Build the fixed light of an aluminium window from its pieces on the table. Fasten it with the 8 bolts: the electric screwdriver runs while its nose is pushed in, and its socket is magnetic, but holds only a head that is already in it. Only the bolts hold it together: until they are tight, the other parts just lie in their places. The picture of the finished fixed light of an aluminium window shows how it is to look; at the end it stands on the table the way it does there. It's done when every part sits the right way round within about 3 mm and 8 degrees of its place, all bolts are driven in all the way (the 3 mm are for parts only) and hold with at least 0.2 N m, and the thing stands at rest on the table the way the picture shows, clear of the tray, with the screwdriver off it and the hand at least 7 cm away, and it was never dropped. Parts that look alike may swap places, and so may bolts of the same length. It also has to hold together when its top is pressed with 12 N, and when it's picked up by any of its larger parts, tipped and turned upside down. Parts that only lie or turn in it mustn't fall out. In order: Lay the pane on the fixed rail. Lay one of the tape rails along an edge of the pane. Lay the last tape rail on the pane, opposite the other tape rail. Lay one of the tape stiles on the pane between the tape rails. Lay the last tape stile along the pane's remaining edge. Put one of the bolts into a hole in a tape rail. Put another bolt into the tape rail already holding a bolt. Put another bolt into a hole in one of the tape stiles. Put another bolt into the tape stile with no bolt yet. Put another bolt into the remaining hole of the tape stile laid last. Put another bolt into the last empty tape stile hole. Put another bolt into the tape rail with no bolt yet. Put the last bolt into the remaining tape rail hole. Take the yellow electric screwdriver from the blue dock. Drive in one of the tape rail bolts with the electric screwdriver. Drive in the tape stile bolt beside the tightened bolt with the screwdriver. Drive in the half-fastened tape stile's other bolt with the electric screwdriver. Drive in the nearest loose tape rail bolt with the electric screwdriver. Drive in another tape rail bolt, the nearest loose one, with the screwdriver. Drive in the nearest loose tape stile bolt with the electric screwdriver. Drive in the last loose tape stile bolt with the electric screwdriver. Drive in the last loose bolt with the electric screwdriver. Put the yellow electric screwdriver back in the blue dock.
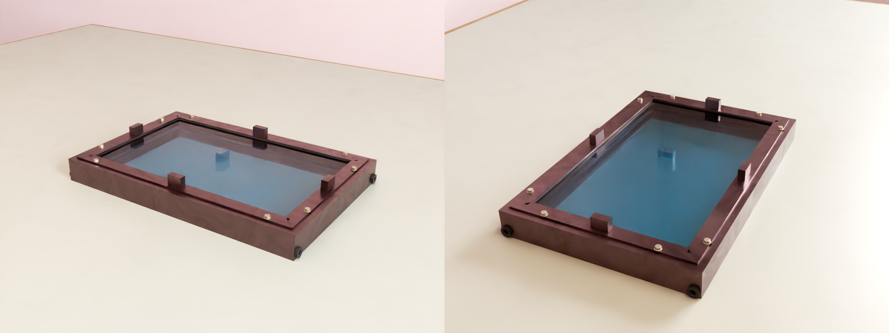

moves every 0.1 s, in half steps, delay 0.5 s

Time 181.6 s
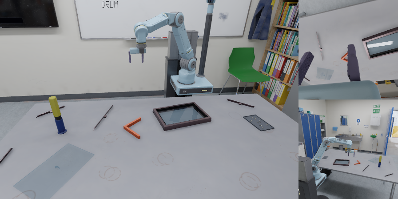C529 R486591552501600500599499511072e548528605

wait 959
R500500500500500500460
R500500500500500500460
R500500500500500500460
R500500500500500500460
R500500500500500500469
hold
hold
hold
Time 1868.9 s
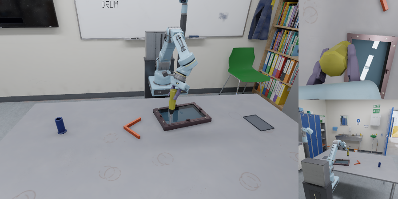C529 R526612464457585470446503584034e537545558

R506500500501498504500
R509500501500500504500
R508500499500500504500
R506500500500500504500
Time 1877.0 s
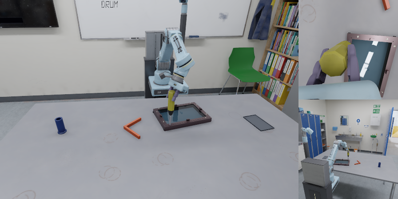C529 R525614463459587473446501584034e536548555

hold
hold
hold
hold
hold
Re512504497
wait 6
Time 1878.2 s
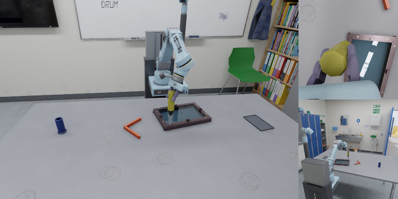C529 R525614463459587473446501584034e538548555

hold
hold
hold
hold
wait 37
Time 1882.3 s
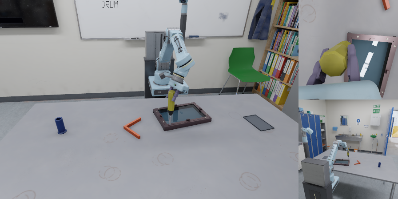C529 R525614463459587473446501584034e538548555

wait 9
R499500498
R500492500
R497482503
R493474509
R482466524500502500500
R475474534500504500500
R475488534500504500500
R480494525500504500500
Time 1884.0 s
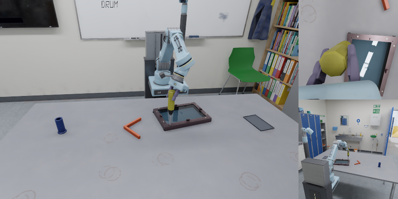C529 R525613463459587473446501584034e538548555

R490496513
hold
hold
hold
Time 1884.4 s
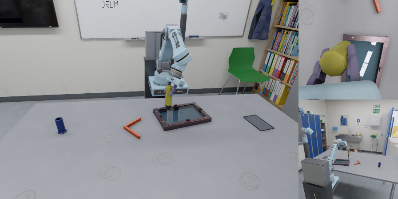C529 R519608469459588475448500586034e535543560

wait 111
R498498501498500501500
R493502503494500500500
R489506504492500501500
R491506504
R496506501
R498506501
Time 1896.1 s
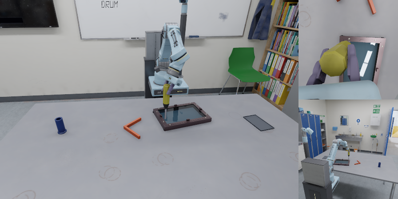C529 R518608470458587475449500586034e535541562

R500504500
R500502500
hold
hold
